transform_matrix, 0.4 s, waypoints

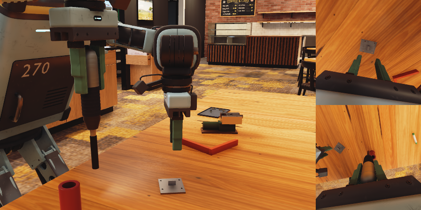R 498 -265 280, 0 0 -100, 0 -100 0, 32. L 551 -41 114, 0 0 -100, -55 84 0, 40. Base. Camera 849 -662 369, -47 85 -24, 87 49 -1
right matrix: 1.000 -0.001 0.005 0.498 -0.001 -1.000 -0.002 -0.265 0.005 0.002 -1.000 0.280; gripper: 0.032
left matrix: -0.838 -0.546 -0.002 0.551 -0.546 0.838 -0.003 -0.041 0.003 -0.002 -1.000 0.114; gripper: 0.040
base: 0.000 0.000 0.000

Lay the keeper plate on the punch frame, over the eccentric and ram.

right matrix: 1.000 -0.001 0.005 0.498 -0.001 -1.000 -0.003 -0.265 0.005 0.002 -1.000 0.280; gripper: 0.000
left matrix: -0.838 -0.545 -0.002 0.553 -0.545 0.838 -0.003 -0.039 0.003 -0.001 -1.000 0.085
